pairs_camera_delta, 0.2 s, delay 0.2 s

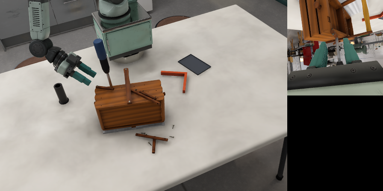R -218 -72 1118, 82 54 19, 30 -69 66, 40. Camera 920, -8 -71 -70

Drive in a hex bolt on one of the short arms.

position x=+7 y=+2 z=-2 grip=-10
